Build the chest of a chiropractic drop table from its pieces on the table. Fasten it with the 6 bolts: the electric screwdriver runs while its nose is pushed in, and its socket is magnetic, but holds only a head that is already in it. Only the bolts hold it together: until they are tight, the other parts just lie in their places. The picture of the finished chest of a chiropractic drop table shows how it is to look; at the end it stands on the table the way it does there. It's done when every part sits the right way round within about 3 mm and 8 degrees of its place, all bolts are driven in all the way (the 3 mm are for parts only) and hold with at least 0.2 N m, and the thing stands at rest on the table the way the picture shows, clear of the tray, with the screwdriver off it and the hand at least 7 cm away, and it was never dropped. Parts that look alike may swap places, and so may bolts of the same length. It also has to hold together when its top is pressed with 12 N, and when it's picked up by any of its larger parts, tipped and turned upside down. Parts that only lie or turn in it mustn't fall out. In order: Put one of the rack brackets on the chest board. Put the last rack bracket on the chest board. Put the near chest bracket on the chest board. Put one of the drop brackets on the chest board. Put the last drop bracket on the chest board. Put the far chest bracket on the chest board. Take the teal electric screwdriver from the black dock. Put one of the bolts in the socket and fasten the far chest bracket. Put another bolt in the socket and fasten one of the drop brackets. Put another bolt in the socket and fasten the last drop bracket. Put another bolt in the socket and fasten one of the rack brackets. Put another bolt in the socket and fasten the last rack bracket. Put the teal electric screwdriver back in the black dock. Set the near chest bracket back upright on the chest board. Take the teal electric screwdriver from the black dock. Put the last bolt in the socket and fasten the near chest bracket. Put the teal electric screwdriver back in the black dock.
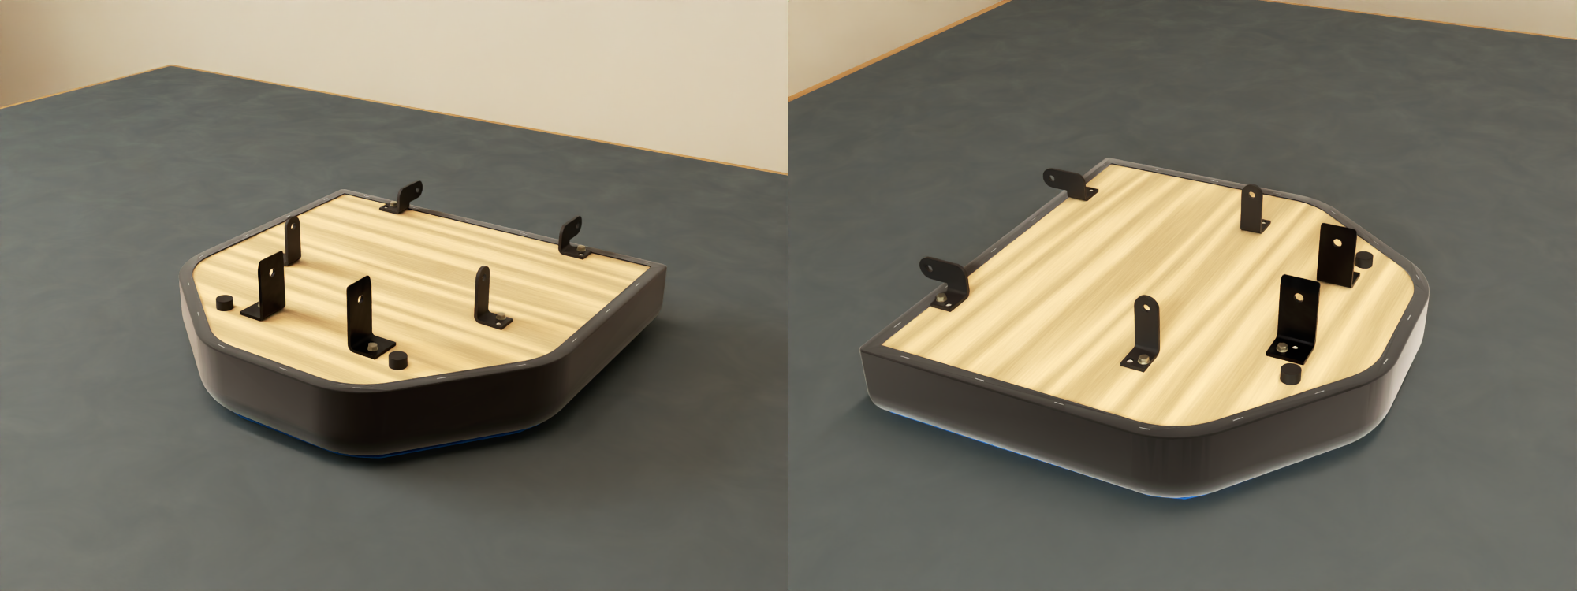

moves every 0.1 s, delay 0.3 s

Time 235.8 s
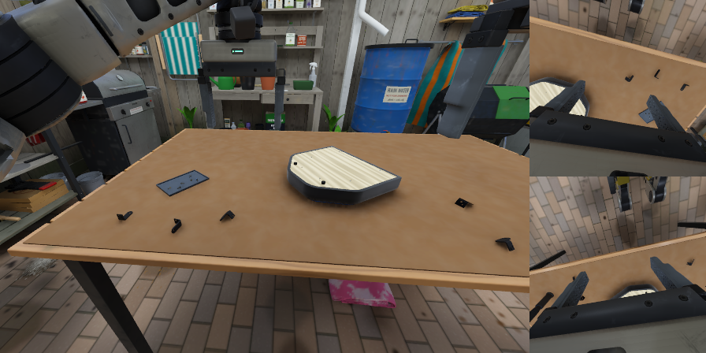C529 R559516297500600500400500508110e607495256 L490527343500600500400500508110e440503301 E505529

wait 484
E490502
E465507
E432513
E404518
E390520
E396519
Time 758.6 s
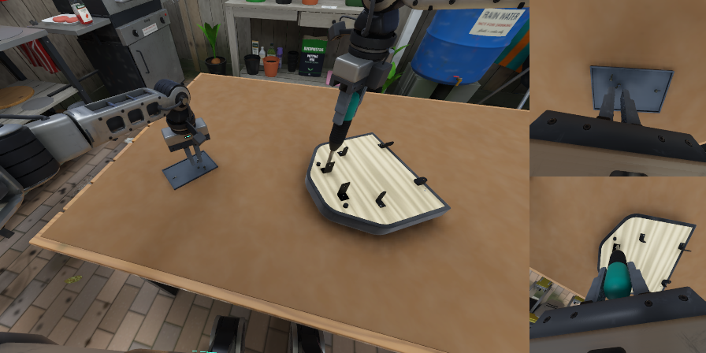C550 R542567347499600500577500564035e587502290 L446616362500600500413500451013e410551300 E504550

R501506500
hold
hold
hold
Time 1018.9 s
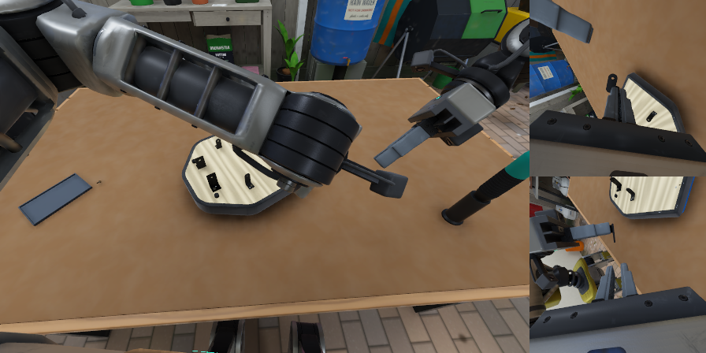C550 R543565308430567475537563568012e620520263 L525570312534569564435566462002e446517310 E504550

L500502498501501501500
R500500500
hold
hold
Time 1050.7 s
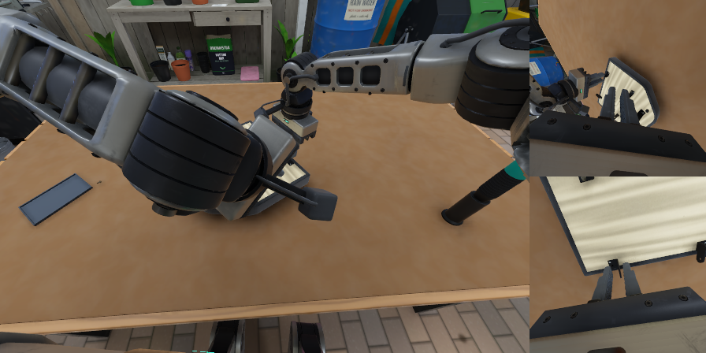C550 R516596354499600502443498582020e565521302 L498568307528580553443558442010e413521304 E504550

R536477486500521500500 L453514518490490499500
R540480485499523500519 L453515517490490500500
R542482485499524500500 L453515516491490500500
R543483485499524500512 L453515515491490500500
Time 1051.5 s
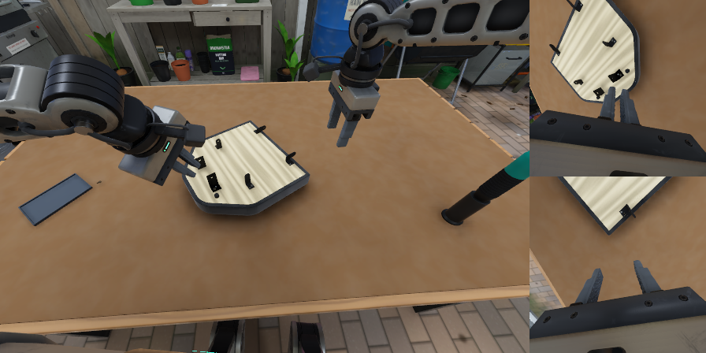C550 R545576344499600501497499600056e593506288 L457580322517593533467537413010e380530276 E504550

R543484484499525500500 L452515514493491502500
R542484484500525500505 L452515515493491502500
R543485483500525500500e522497470 L452516515493491502500
R544486483499525500497 L451516515494492502500
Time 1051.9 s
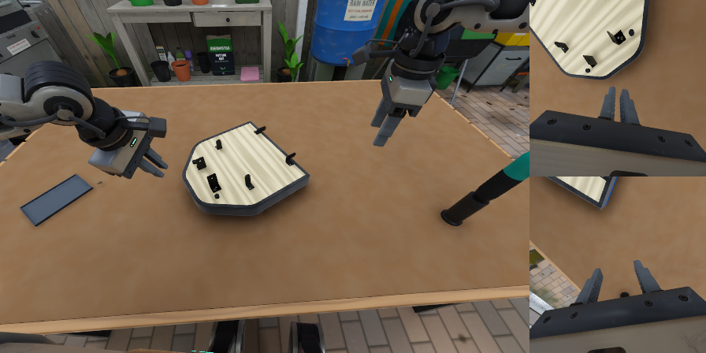C550 R564569337499600501534500594056e606503276 L436588328513597523479525406010e375531266 E504550

R544487483499525500500e521511472 L452516514494492502500
R544489483499525499500 L453516514494492502500e501500503
R544489483499525499500 L453517513495493502500
R543488484500525500500 L452516512496493502500
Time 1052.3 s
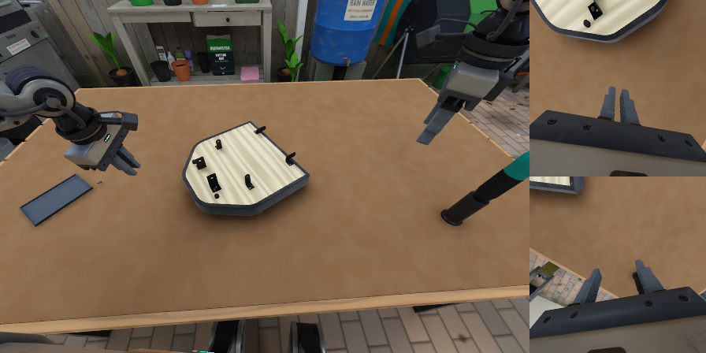C550 R583563329499600501567500574058e616504262 L415595334508599514491515402010e374532265 E504550

R544490484500525500500 L452516510495493503500
R544492484499524499500 L454516510495493503500
R542497486499523499500 L457518510496494502500
R535501489499520500500 L462521509497495502500
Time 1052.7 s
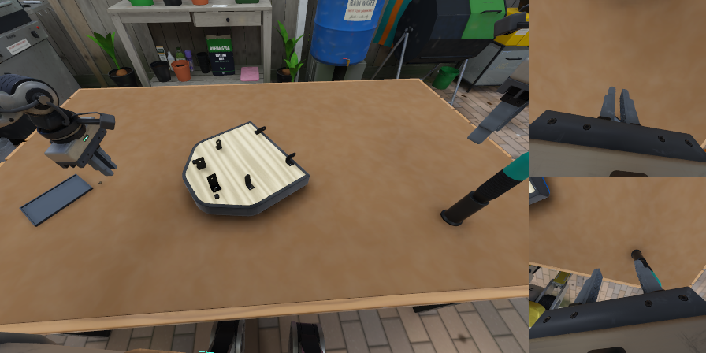C550 R602558322499600501590501543058e623509251 L394602339504600507502507400010e376533268 E504550

R525506492499515500500 L471522508498496502500
R516509495500509499500 L482521506499498502500
R508510497500504499500 L491518502
R503507499 L497512500
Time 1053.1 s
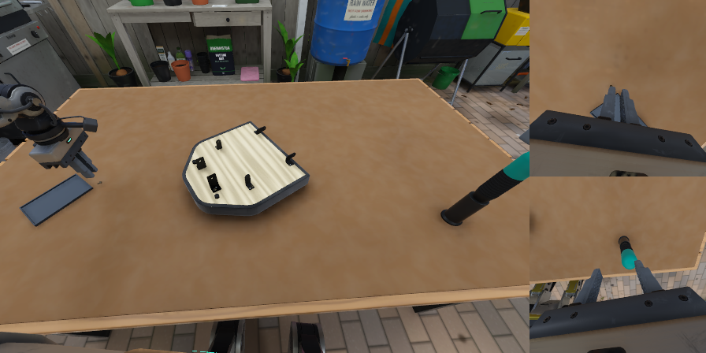C550 R619557316499600500599501512058e625513245 L376611343501600501510500400010e379537274 E504550

L500505500500499500500
R500501500500500500500
hold
hold
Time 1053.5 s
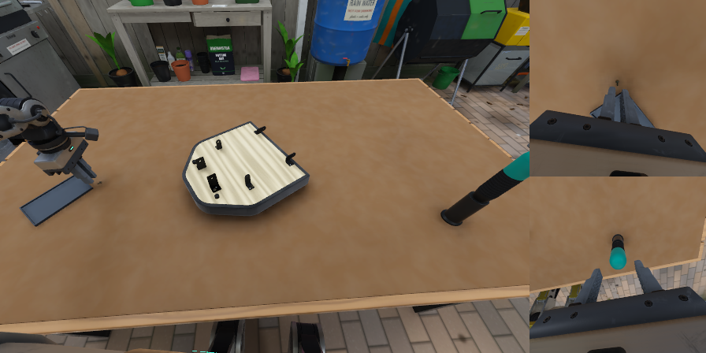C550 R622560315500600500600500506058e626515244 L372617344500600500511500401010e381539276 E504550

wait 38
R500502501
R500505501
R501510501501500500500
R500517501
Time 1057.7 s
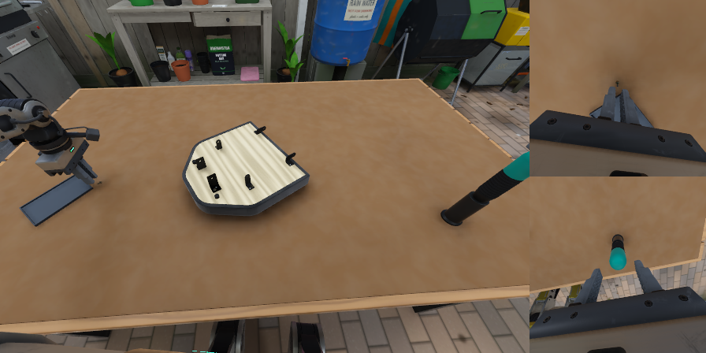C550 R622561315500600500600500506058e626515244 L373617344500600500512500401010e381539277 E504550

R500522501e502511499
R501524501
R501524501
R500523500501500500500
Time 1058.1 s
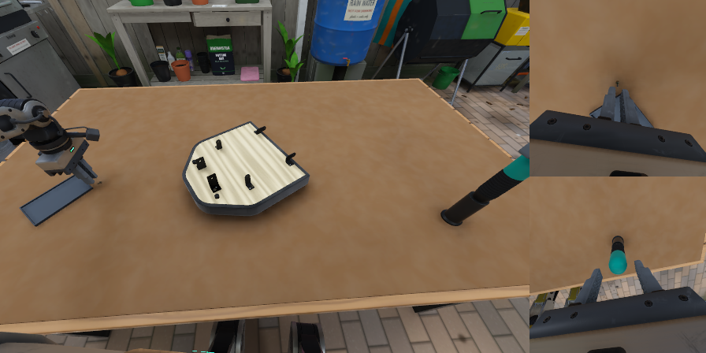C550 R622566316500600501600500506058e626518243 L373617344500600500512500401010e381539277 E504550

R500520499
R500514500
R500508500
R500503501
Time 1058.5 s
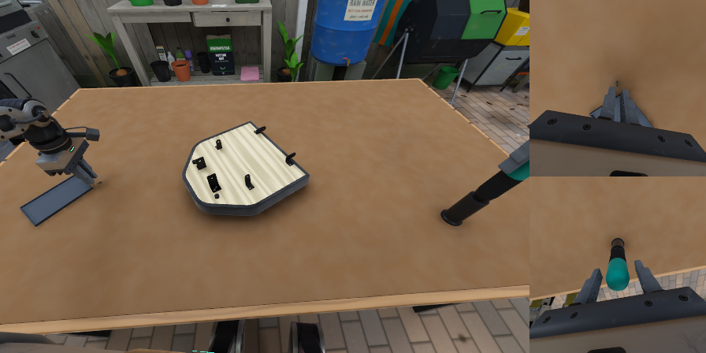C550 R622576316500600501600500506058e627520243 L373617344500600500512500401010e381539276 E504550

hold
R500500500
R500500500500500500460
R500500500500500500460
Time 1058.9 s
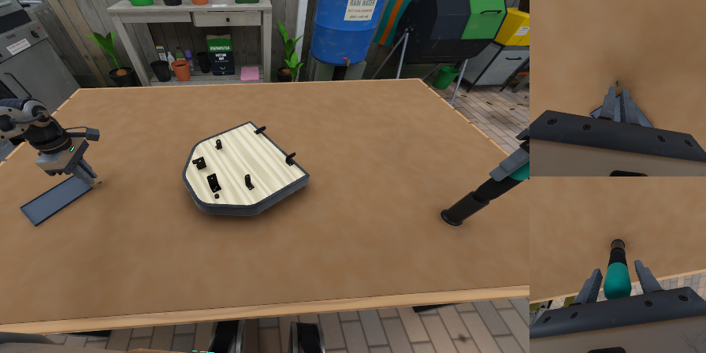C550 R622580316500600501600500506058e627521243 L373617344500600500512500401010e381539276 E504550

R500500500500500500460
R500500500500500499490
R500500500500500499490
R501500500500500500490
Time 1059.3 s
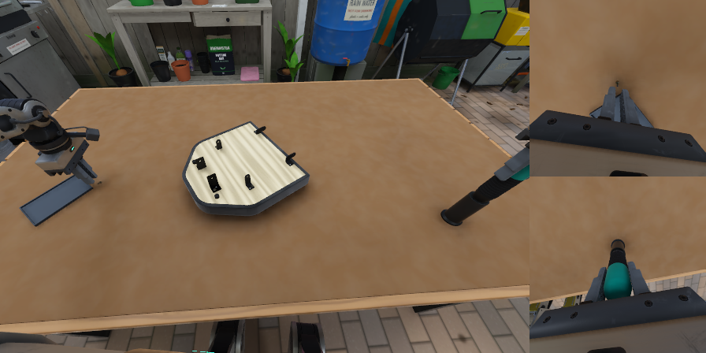C550 R622580316500600501600500506035e627521243 L373617344500600500512500401010e381539276 E504550

hold
hold
hold
R500500500
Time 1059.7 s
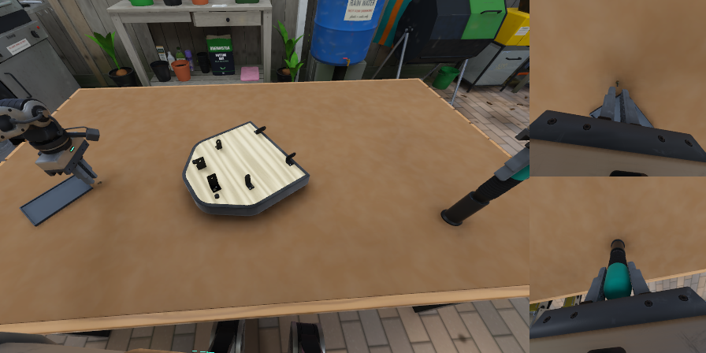C550 R622580316500600501600500506035e627521243 L373617344500600500512500401010e381539276 E504550

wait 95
R501499500 L500500500500498500500
R501497499 L501501500500496500500
R500493499499500500500 L502502501500493500500
R499486498 L502503501500490500500e501498503
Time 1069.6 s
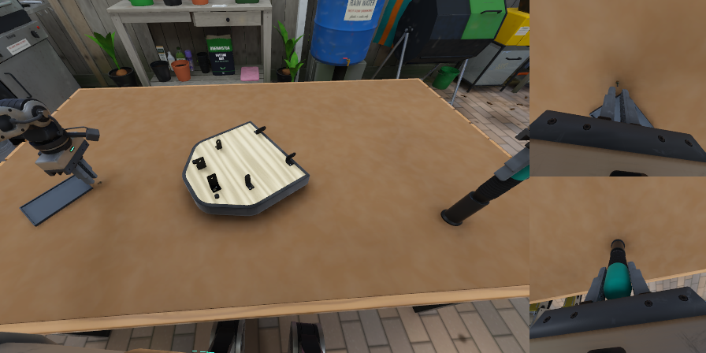C550 R622580316500600501600500506035e627521243 L373617344500600500512500401010e381539276 E504550

R499477499 L501505500500488500500
R499470500499500500500 L502505500500488500500
R499465501 L502506500500490500500
R500463501 L501506500500492500500
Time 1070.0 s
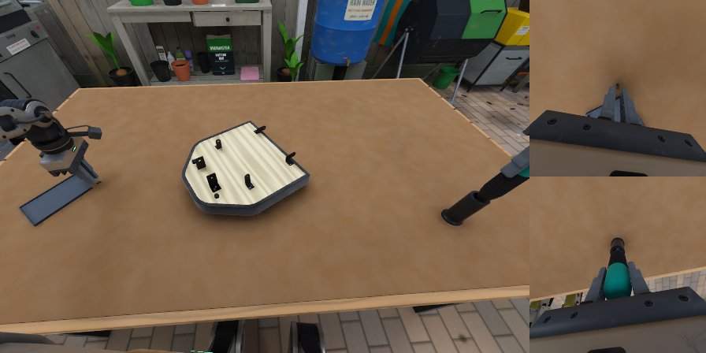C550 R622573315500600500600500506035e627520243 L373617345500600500526500404010e381538277 E504550

R500460501 L500506500500495500500
R500461500 L500506500
R500470500 L500505500500499500500
R500481500
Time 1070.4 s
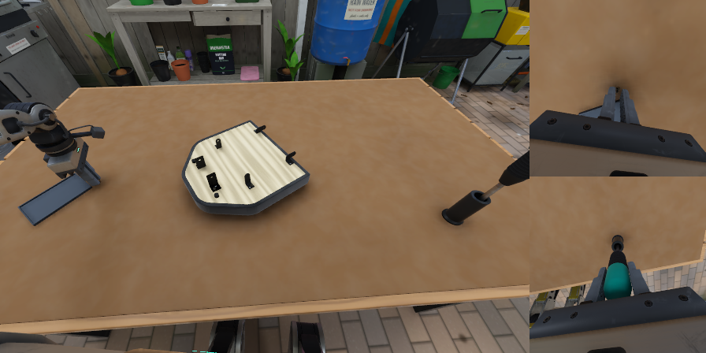C550 R622558315500600499600501506035e626516245 L374620345500600500538500408010e382539278 E504550

R500491500 L500501500
hold
hold
L500501500500500500490
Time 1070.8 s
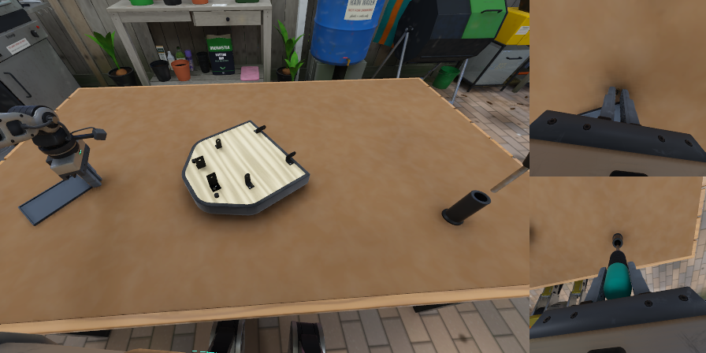C550 R622549315500600500600500506035e625513246 L374621345500600500539500408010e382540278 E504550

hold
L500501499
hold
hold
hold
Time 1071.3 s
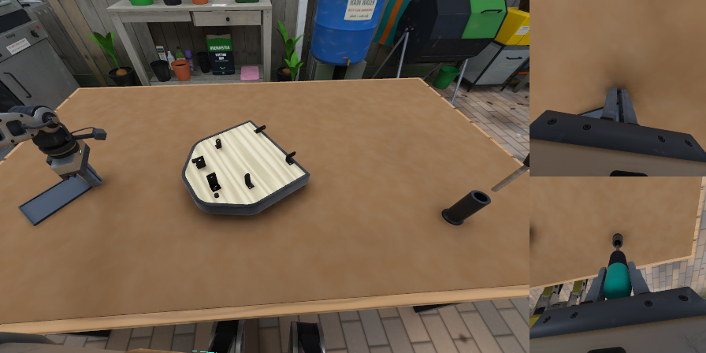C550 R622549315500600500600500506035e625513246 L374621345500600500539500408006e382540278 E504550

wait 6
L501500500
L502500500
L504500501
L505500501
L504500501
L502500501500500500515
L501500500500500500505
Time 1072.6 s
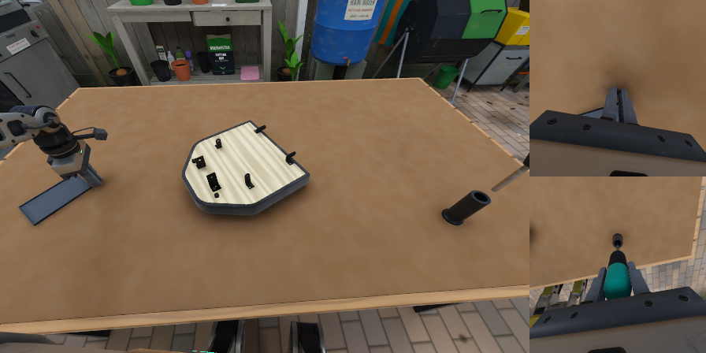C550 R622549315500600500600500506035e625513246 L375621345500600500539500408006e382540278 E504550

hold
hold
hold
hold
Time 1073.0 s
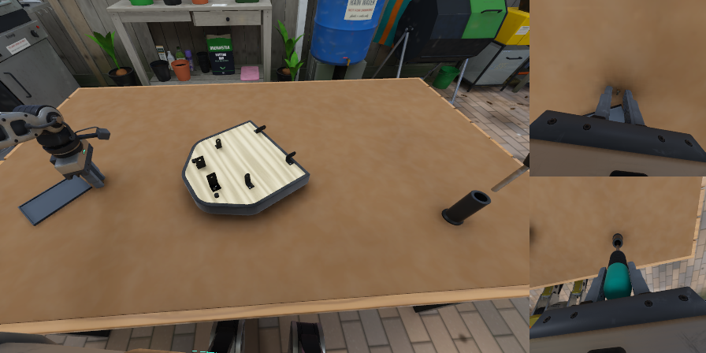C550 R622549315500600500600500506035e625513246 L376621345500600500539500408011e382540278 E504550

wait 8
L500499500
L500498500
L499495500
L498489500
L498484499500500500503
L498483498
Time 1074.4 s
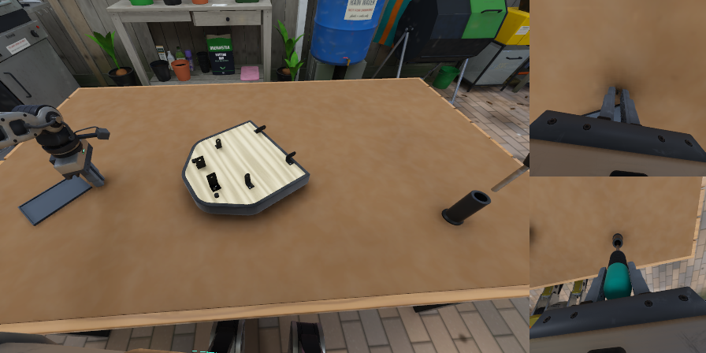C550 R622549315500600500600500506035e625513246 L376621345500600500539500408011e382539278 E504550

L498485498
L499492499500500500496
L499500499
L499506499
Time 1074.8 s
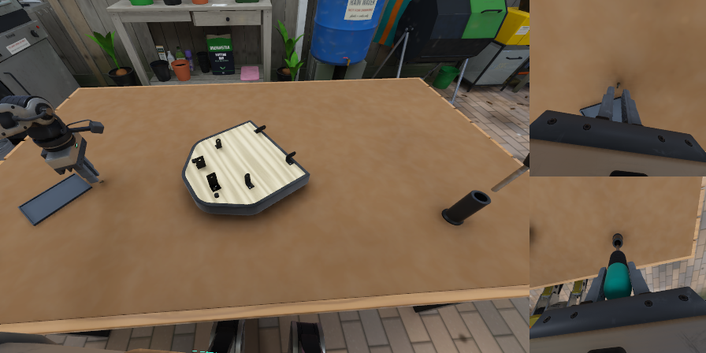C550 R622549315500600500600500506035e625513246 L375614344500600500539500408014e380536276 E504550

L499509500
L500506500
hold
L500500500
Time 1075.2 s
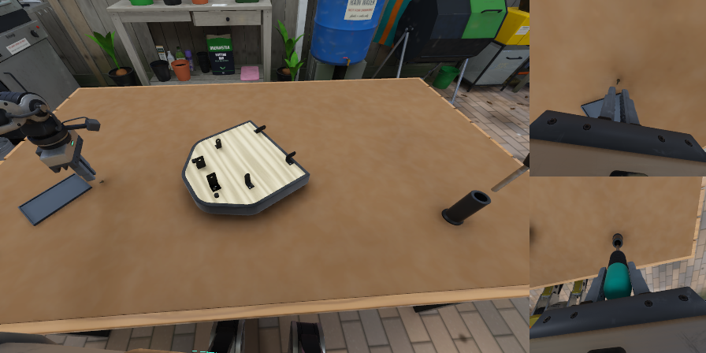C550 R622549315500600500600500506035e625513246 L375614344500600500539500408010e380537276 E504550

hold
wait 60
L500502500500501500500
L500505501
L500508501500501500500
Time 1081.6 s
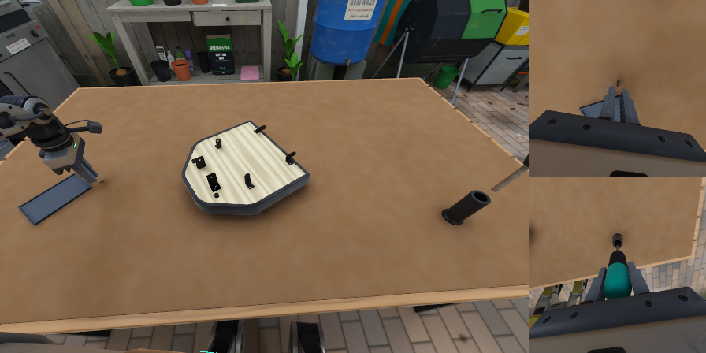C550 R622549315500600500600500506035e625513246 L375615344500600500539500408010e380537276 E504550

L499510500500502500500
L499510500500502500500
L499509500
L500507500
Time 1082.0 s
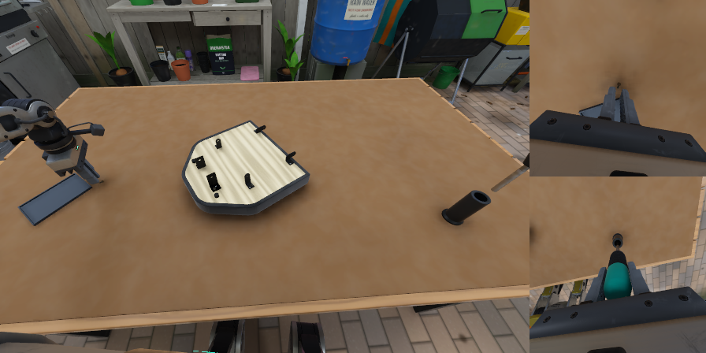C550 R622549315500600500600500506035e625513246 L375618344500600499537500407010e381539277 E504550

L500505501
hold
hold
L500502500500501500490
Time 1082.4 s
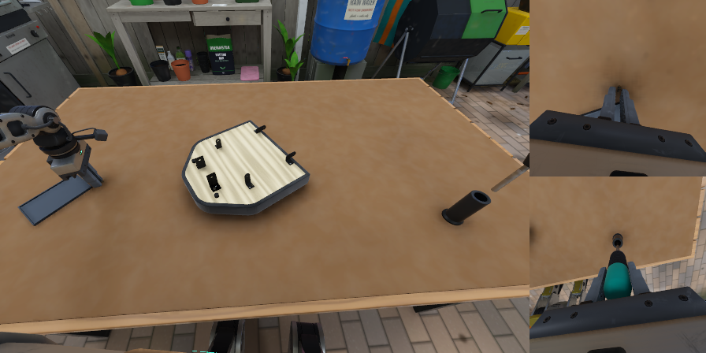C550 R622549316500600500600500506035e625513246 L374621345500600500536500407010e382540278 E504550

hold
L500502500500500500500
hold
hold
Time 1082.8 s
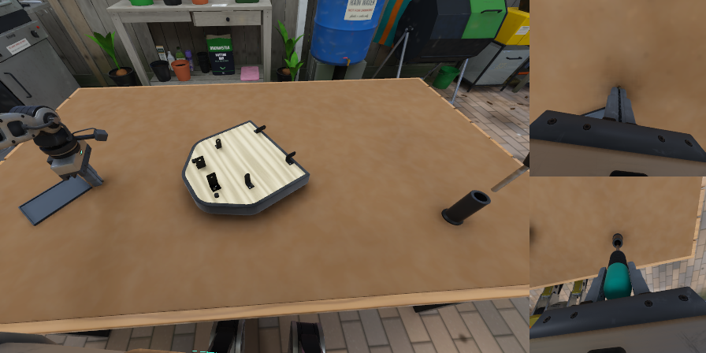C550 R622549315500600500600500506035e625513246 L375621345500600500535500407001e382540278 E504550

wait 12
R498498500
R494497500 L500499500
R487496501 L501495500
R476494501 L504487499500500499500
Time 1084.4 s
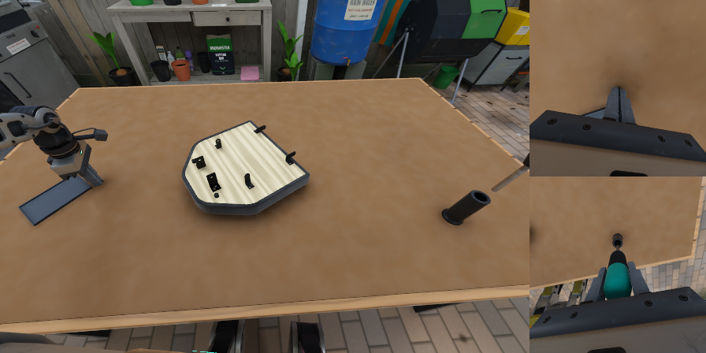C550 R622549315500600500600500506035e625513246 L374621345500600500536500407002e382540278 E504550

R466493501 L511480497500500497500
R457492502e496489508 L521478495501501495500
R451493503 L531479492501501494500
R449493502 L539484489501502492500
